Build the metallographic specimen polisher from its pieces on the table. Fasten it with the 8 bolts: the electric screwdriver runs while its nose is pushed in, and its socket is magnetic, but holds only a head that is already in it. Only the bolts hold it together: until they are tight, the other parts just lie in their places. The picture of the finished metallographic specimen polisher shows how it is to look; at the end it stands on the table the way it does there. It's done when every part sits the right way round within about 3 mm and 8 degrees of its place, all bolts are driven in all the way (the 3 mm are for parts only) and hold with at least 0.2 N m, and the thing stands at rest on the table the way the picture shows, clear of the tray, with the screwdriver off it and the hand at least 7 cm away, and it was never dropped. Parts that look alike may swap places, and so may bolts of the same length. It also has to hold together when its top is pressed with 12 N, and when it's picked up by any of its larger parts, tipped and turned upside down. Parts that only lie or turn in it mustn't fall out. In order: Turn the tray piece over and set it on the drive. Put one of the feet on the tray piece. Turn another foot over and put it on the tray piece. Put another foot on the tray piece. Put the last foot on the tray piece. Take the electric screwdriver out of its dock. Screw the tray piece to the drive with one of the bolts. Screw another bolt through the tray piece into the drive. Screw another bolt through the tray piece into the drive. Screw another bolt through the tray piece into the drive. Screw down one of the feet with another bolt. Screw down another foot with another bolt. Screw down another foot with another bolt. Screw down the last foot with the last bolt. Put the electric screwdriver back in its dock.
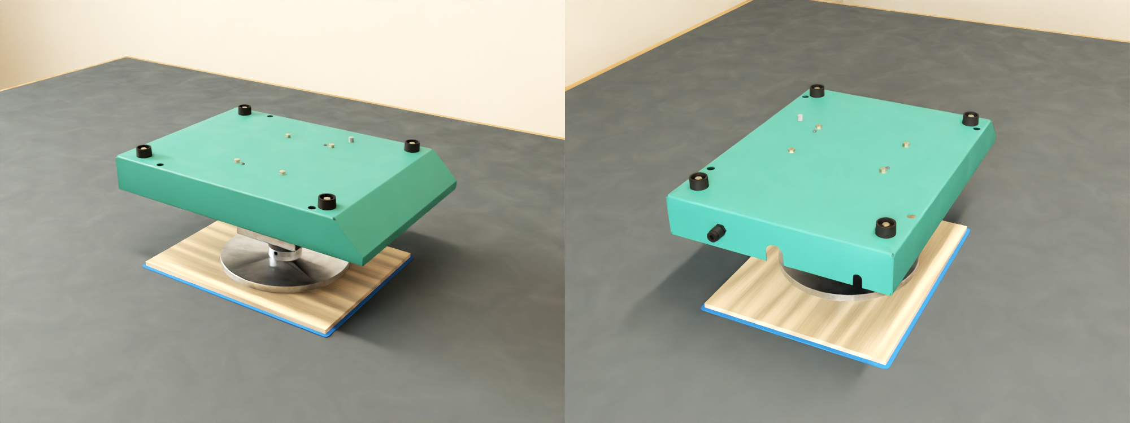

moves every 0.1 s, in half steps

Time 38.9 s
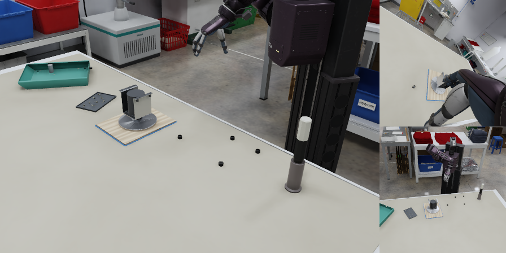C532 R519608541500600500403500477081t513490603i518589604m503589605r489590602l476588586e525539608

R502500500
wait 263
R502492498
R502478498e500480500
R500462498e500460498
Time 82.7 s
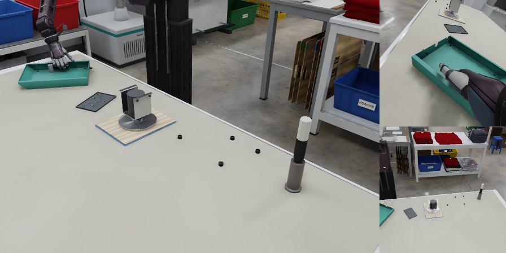C532 R350674677517592536534529410000t554580567i519563585m504566590r489561585l474554574e335588735

R505478491502508504500t497502499i500495497m500495497r500495497l501497498
R507476489501508506500t497502499i500494497m500494496r500495497l501497498
R507474487501508506500t497501500i500494496m500494496r500495496l500497498
R507466487500508504500t497501500i500495496m500494496r500495496l500497498
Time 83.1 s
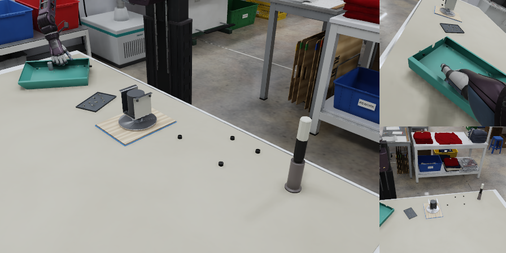C532 R350669675516592537527532409000t550583566i519557582m504558585r489555582l474551572e335585735

R507462487500508504500i500496497m500496497l500497498
R507462487500508504500t498501499i500497497m500496497r500497498
R507464487500506504500t498501499i500497497m500497497r500497498e499474492
R507462483500506504500t498501499i500497497m500497497r501497497
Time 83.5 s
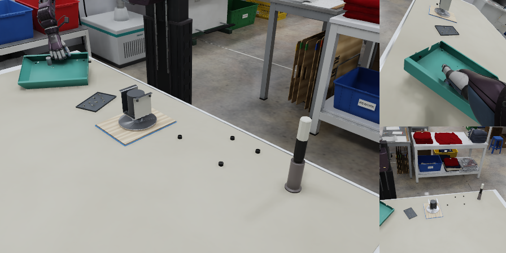C532 R351663673516592537522533408000t548583566i519553580m504553581r489552579l474550570e334580734

R508460481502506504500i500497497m500497497
R508458479502506504500t499500500i500497497m500497497r500497497l500499499
R508454475500504504500i500497497m500497497l500499499
R510454475502504504500i499497497m500497497r500498497l500499499
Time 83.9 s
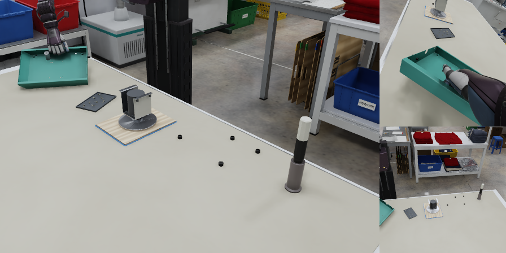C532 R352655669515591538517535408000t546584565i519550578m504550578r490549576l474549569e334575731

R512454475502506504500i499497497m500497497r500498497l500499499
R511460469502504502500i500497497m500497497r500498497e508476473
R511464465504504502500i500497497m500498496r500498497l501499499
R513468461504504504500i500497497m500498496r500498497
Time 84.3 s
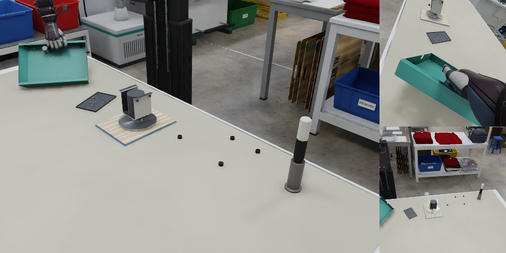C532 R354646662514591539514538408000t546584565i519547577m504547575r489547573l474547568e336570725

R514468459504504504500i500497497r500498497l500499499
R514464461504502504500i500498497m500498496r500498497l500499499
R513462467504502504500i500498497l500499499
R510456473504500502500i500498497m500498496r500498497l500499499
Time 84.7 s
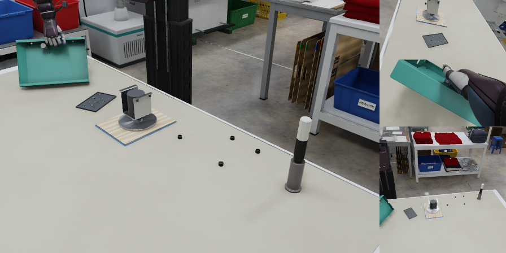C532 R356639653513589543511542410000t546584565i519544574m504546571r490545569l475546567e339567717

R508452477504500502500i500498497m500498496r500498497l500499499
R508458481504500502500i500498497l500499499
R507466485502500502500i500498497m500499496r500499497l500499499
R505478491i500498497m500499496r500499497
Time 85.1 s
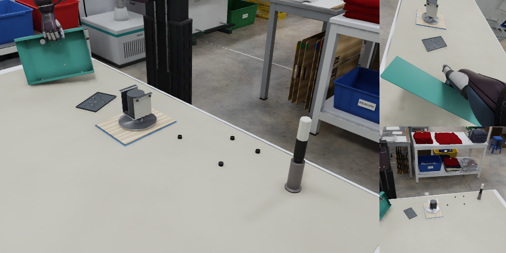C532 R357631649513588547511545412000t546584565i518542570m504545568r490544567l475545566e341564713

Ri500498497
Ri500498497m500499497r500499497l500499499
Ri500499496m500499497l500499499
Ri500499496m500499497r500499497l500499499
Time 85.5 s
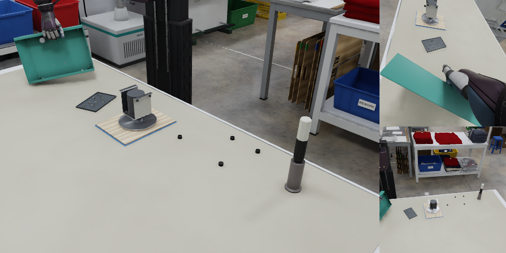C532 R357631649513588546511545412000t546584565i518540567m504544566r490544565l475544565e341564713

R504494500m500499497l500499499
Ri500499497m500499497r500499497
Ri500499497m500499497l501499499
Ri500499497m500499497r500499497
